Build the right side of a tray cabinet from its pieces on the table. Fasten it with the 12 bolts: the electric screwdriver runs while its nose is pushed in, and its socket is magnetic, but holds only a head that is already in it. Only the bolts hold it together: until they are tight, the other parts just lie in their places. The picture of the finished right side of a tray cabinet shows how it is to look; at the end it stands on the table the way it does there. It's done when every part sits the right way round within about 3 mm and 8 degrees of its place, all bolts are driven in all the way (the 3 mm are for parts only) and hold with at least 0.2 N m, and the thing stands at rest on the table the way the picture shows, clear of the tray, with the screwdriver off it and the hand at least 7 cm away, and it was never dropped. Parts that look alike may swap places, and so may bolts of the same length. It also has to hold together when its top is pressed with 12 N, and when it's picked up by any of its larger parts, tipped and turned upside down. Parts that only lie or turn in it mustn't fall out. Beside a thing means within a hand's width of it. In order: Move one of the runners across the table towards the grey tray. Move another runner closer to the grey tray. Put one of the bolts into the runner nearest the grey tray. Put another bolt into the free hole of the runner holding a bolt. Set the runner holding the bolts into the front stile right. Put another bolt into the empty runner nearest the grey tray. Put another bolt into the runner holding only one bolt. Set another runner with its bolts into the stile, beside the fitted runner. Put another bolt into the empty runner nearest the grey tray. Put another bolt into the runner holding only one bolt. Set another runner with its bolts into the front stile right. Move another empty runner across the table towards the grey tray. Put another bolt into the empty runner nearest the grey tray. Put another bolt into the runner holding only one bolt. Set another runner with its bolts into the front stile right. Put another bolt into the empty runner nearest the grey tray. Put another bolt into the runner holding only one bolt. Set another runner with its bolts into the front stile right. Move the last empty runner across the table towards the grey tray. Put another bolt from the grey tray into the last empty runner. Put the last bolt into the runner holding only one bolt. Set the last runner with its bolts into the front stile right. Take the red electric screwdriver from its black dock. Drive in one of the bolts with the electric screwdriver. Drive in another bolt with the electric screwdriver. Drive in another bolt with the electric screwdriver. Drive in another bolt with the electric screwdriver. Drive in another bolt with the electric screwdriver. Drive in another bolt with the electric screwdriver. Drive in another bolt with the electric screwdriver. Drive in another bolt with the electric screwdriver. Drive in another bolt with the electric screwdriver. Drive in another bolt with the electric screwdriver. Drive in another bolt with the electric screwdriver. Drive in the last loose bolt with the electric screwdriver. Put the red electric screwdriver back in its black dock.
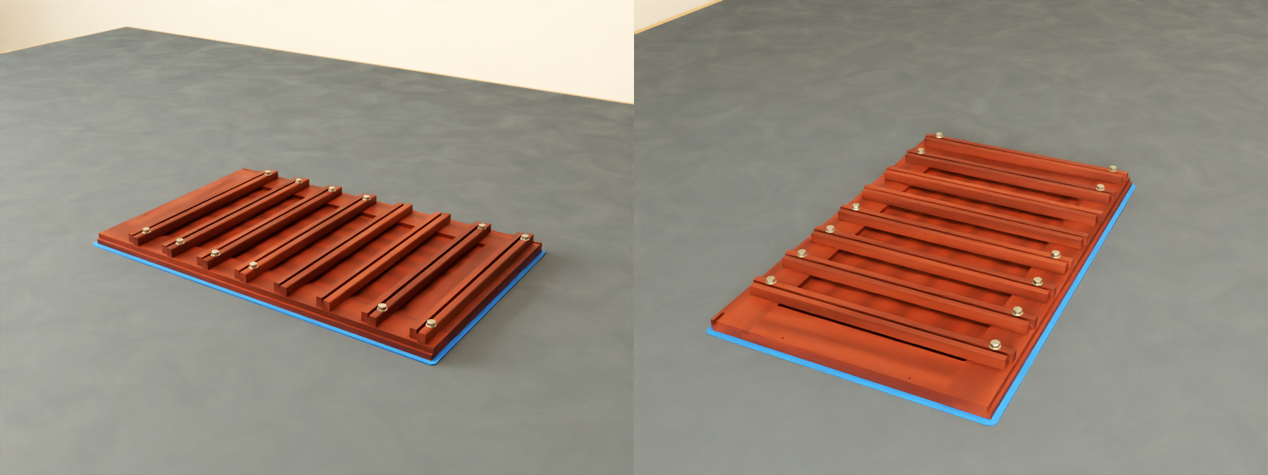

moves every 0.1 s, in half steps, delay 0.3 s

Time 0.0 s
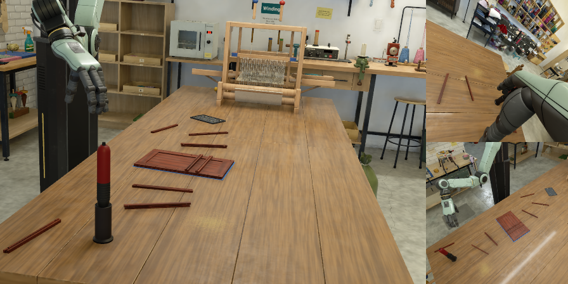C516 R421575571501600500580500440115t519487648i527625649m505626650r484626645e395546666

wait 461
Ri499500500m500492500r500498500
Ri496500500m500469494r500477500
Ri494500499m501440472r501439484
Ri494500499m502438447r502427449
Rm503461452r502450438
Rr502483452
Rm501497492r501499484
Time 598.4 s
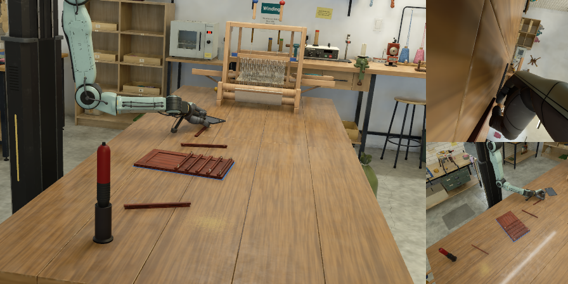C516 R504641796586543527469501595000t523542629i524571630m508552589r487548580e382606742

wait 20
R500496500
R500488500
R500484500
R500482500
R500486500
hold
hold
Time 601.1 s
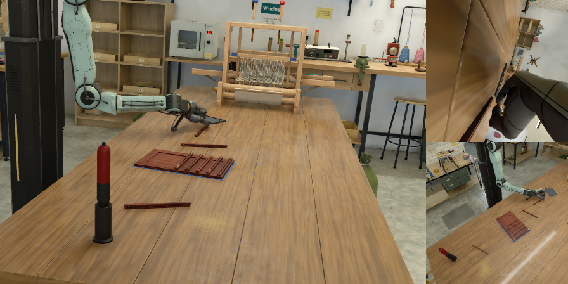C516 R504639796586543527469501595000t523542629i524571630m508552589r487548580e382606742

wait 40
R500498500
R500490500
R499484499
R499484499
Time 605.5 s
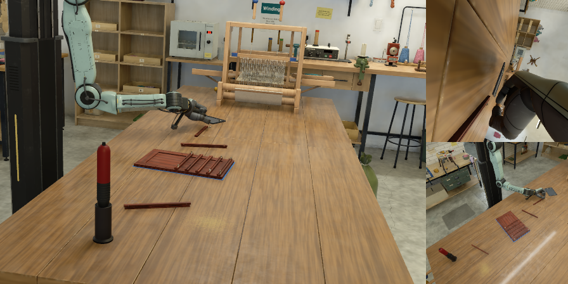C516 R504638797586543527469501595000t523542629i524571630m508552589r487548580e382606742

R500486500
hold
hold
hold
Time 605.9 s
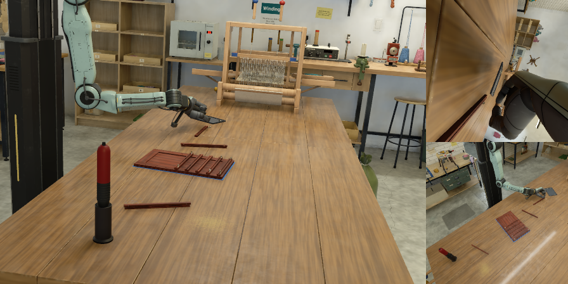C516 R504634796586543527469501595000t523542629i524571630m508552589r487548580e382606742

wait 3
R499496501
R494486506500498500500
R486472511500496500500
R475450521500494500500
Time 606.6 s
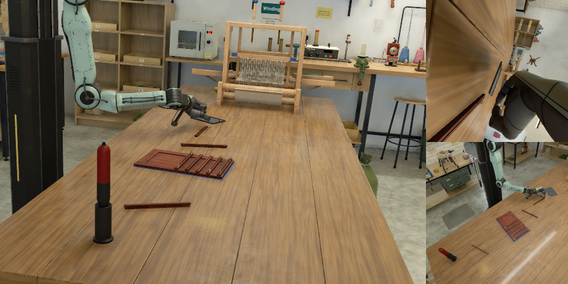C516 R504634796586543527469501595000t523542629i524571630m508552589r487548580e382606742

R467434526500492500500
R463426527500490500500
R464430526500492500500
R473448521500494500500
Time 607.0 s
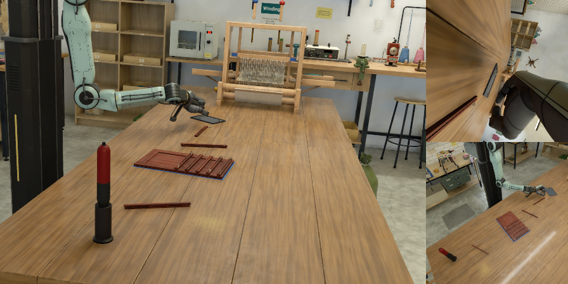C516 R500625800585543530466502594000t523542629i524571630m508552589r487548580e379606742

R483468514
R494484506
R499494501500498500500
hold
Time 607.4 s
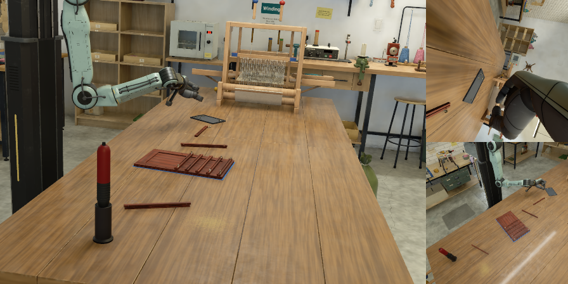C516 R493613805583543534461502592000t523542629i524571630m508552589r487548580e378606742

hold
hold
hold
hold
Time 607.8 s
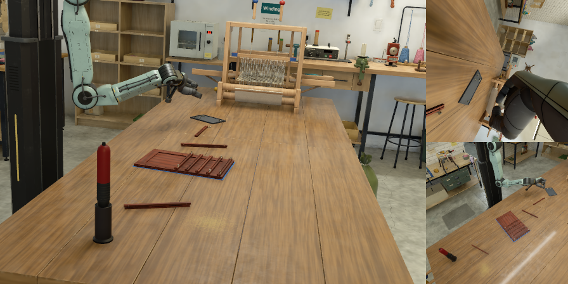C516 R492611805583543535460502592000t523542629i524571630m508552589r487548580e379606742

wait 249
R504506499500500506500
R510512499498500513500t500499500
R520520498497502523500
R530534496492504535500
R537540495490504545500i500501500
R540542492487506551500
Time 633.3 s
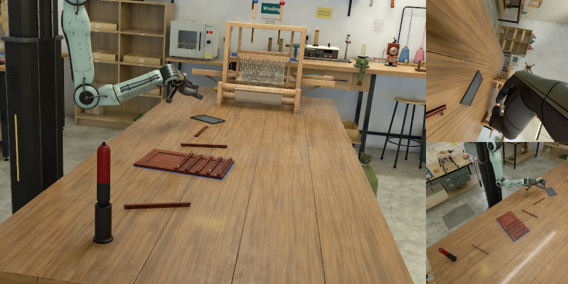C516 R494613805580549535460500592000t523542629i524571630m508552589r487548580e383606743

R538540491486508552500t500499500i500502500
R536536491486510552500i499500500
R534534490485510551500i500501500
R534532487483512549500t500499500i500501500
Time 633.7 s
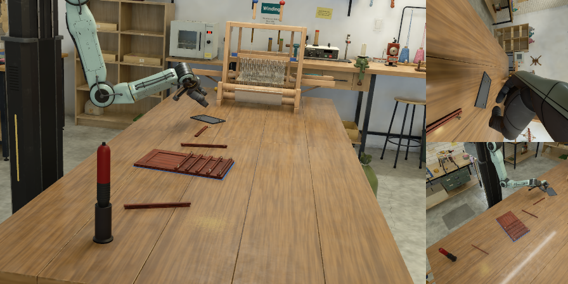C516 R500622804563572528464495593001t523541629i524571630m508552589r487548580e397603745

R533528488482512548500i500501500
R529522489482514545500
R523522492482512539500
R517526492485510531500
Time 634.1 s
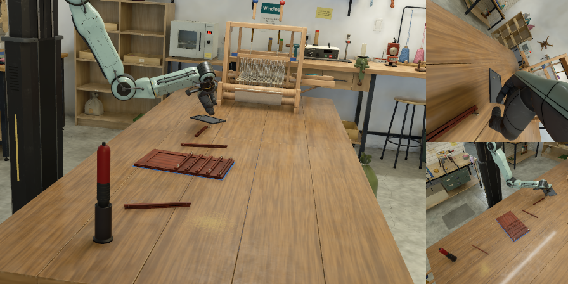C516 R507631801532594514474494596003t523541629i524572630m508552589r487548580e418595749

R511528495491508520500
R504528496
R501522499
R500512500
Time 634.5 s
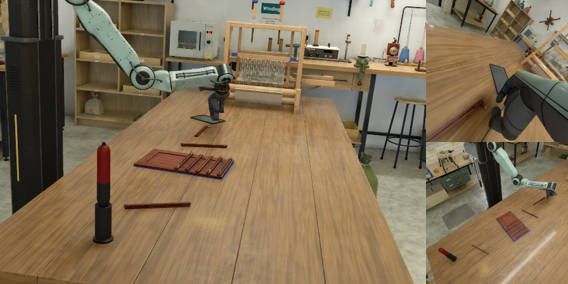C516 R511638798501600499484501599003t523540629i524573630m508552589r487548580e437582753

hold
hold
hold
hold
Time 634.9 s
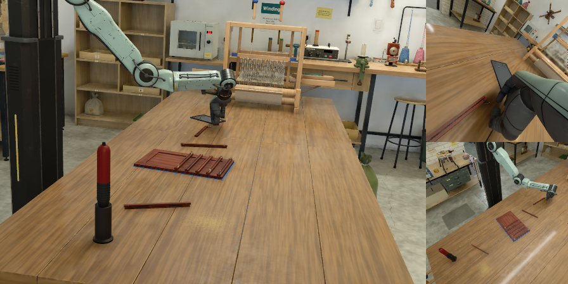C516 R511642798500600498485501599003t523540629i524573630m508552589r487548580e437581753

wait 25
R497500500
R487504498499498501500
R480508497
R483510497
R489514497
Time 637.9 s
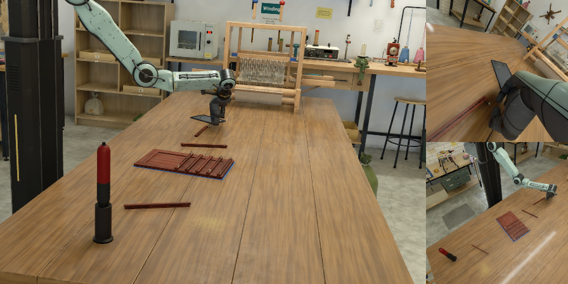C516 R510642798500600498484502599003t523540629i524573630m508552589r487548580e436582753

R496514498
R500514500
hold
R500502500
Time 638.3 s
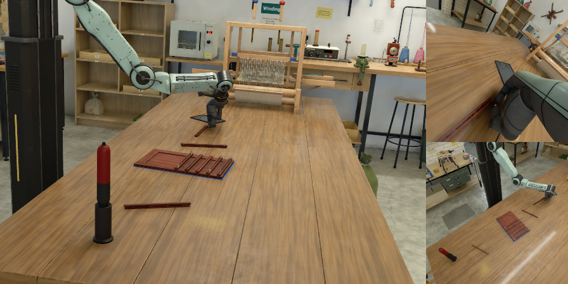C516 R508645797499600498484502599003t523540629i524573630m508552589r487548580e434584752

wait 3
Rt500501500
hold
Rt500503499i500498500m500500498r500500498
Rt500503498i500497499m500499496r500500496
hold
Rt500502499m500500496r500500496
R500500500t500501500m500500496r500500497
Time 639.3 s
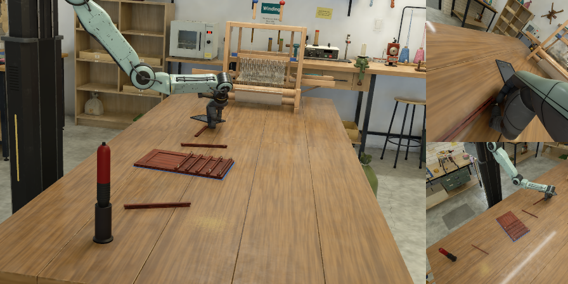C516 R508646797499600498484502599000t523542628i524571630m508552587r487549578e434584752

Rt500501500m500500496r500500497
Rt500501500i500499500m500500497r500501497
Rm500501497
Rt500501500i500499500r500501498
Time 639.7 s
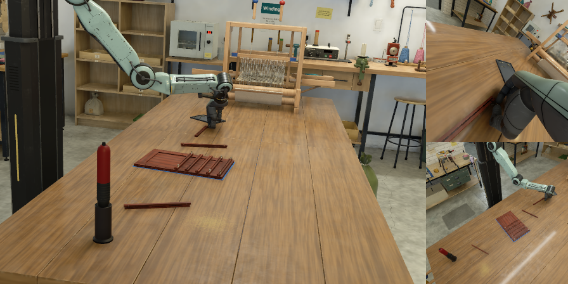C516 R508646797499600498484502599000t523544627i524570629m508552583r487549574e434584752

Rt500502500i500499500r500501499
Rr500501499
Ri500499500
hold
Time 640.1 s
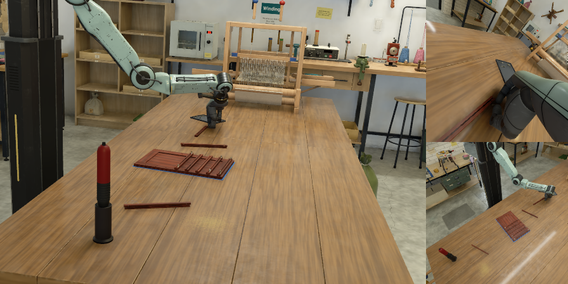C516 R508646797499600498484502599000t523545627i525569629m508553580r487550571e434584752

Rt500501500i500499500
Ri500499500
hold
Rt500501500i500499500
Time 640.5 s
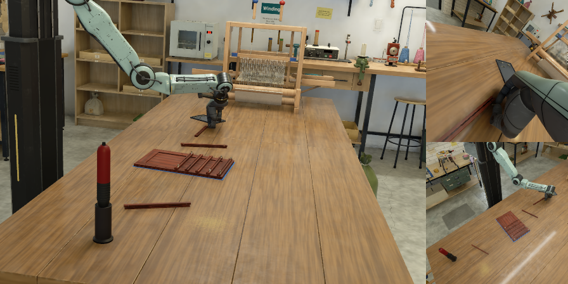C516 R508646797499600498484502599000t523546627i525568629m508553579r487551570e434584752

hold
Ri500498500
Rt500501500
hold
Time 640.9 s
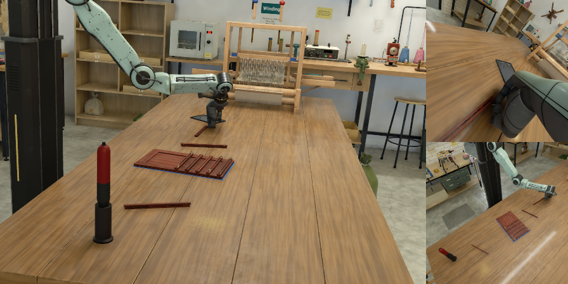C516 R508646797499600498484502599000t523547627i525568629m508553579r487551570e434584752

Rt500502500
hold
hold
Ri500498499
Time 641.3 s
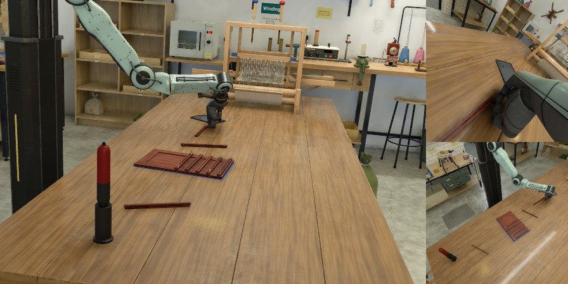C516 R508646797499600498484502599000t522547628i525567630m508553579r487551570e434584752

hold
R500500500
hold
hold
hold
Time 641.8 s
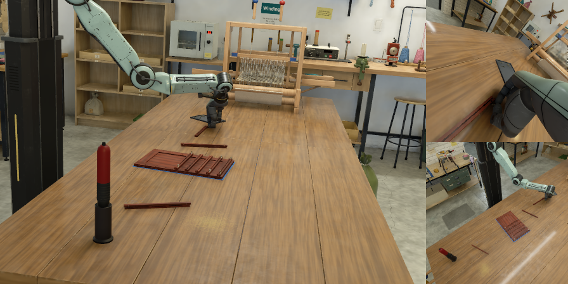C516 R508646797499600498484502599000t522547628i525567630m508553579r487551570e434584752

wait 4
Rt500501500i500499500
Rt500499500i500501500
hold
R500500500i500501500
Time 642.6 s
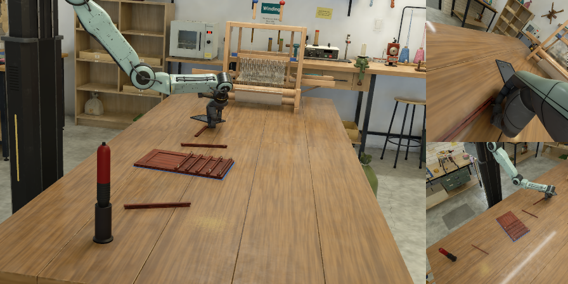C516 R508646797499600498484502599000t522547628i525567630m508553579r487551570e434584752

Rt500498500i500502500
hold
Rt500498500m500500503r500499502
Rt500498500m500499506r500498506
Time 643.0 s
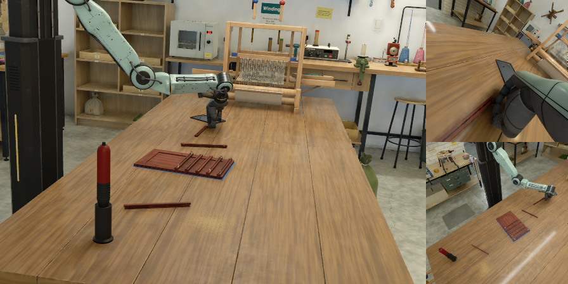C516 R508646797499600498484502599000t522546628i525568630m508553579r487551570e434584752

Rm500500507r500499506
Rm500500506r500499506
Rt500499501i499501501m499500504r500500504
hold
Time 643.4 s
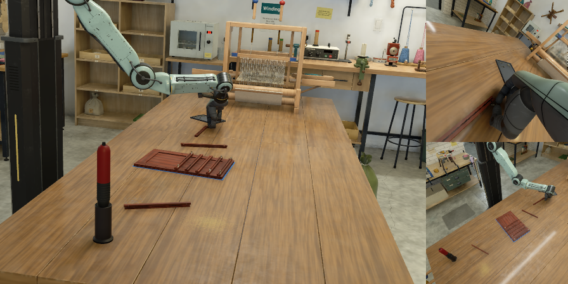C516 R508646797499600498484502599000t522544628i525570630m508552585r487549575e434584752

Rm500500502
hold
hold
hold
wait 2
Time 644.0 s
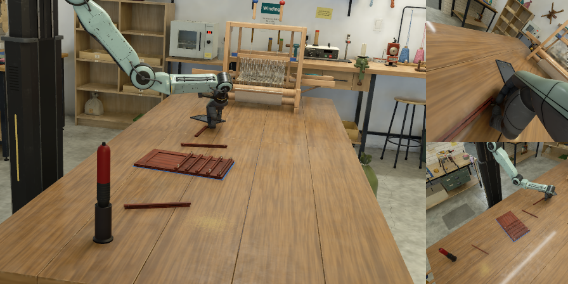C516 R508646797499600498484502599000t522543629i524570631m508552590r487549579e434584752

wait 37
Ri500501501
hold
hold
Ri500501500
hold
hold
hold
hold
hold
hold
hold
Ri499500501
hold
hold
hold
hold
hold
hold
hold
Ri499500500
hold
hold
hold
hold
hold
hold
hold
hold
hold
hold
Ri500500499
hold
hold
hold
Ri500500501
hold
hold
hold
hold
hold
hold
hold
hold
hold
Rt500501500i500499500
Rt500502499i500499499m500500499
Rt500503499i500497499m500500497r500500498
Rt500503499m500499496r500500496
Rt500502499m500500496
Rt500502499i500498499m500500496r500500497
Rm500500496r500500497
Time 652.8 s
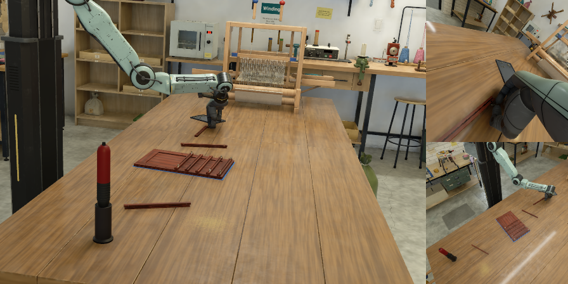C516 R508646797499600498484502599000t522545628i525568630m508552588r487549578e434584752

Rm500500496r500500497
Rt500502500m500500497r500501497
Rm500501497
Ri500498500r500501498
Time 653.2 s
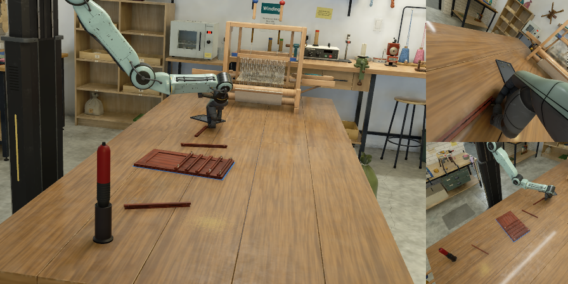C516 R508646797499600498484502599000t522546628i525567629m508552583r487549574e434584752

hold
Rt501502499r500501499
hold
hold
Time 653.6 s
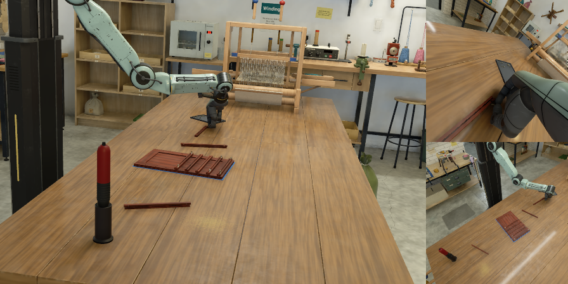C516 R508646797499600498484502599000t522547628i525567630m508553579r487550571e434584752

Ri500498499
hold
hold
hold
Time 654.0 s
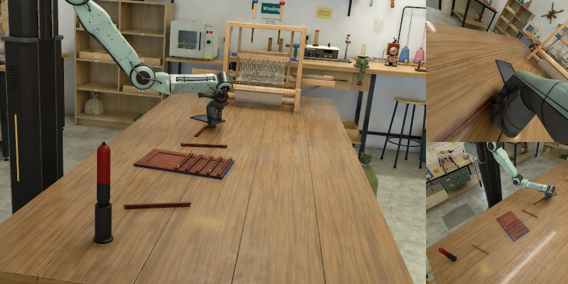C516 R508646797499600498484502599000t522547628i525566630m508553579r487551570e434584753

R501500499500498500500
R506500500
R513498502500498500500
R517498500500496500500
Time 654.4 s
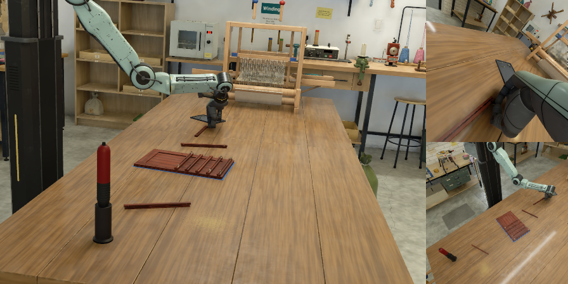C516 R508646797499600498484502599000t522547628i525566630m508553579r487551570e434584753

R518500502500496500500
R521500502500494500500t500501500i500499500
R496500498500500500500
hold
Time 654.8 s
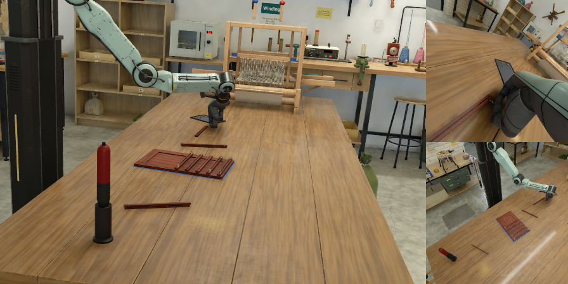C516 R511646798499600498481502598000t523548627i525565629m508553579r487551570e438580753

Rt500502500i500498500
hold
Ri500498499
Rt500502499
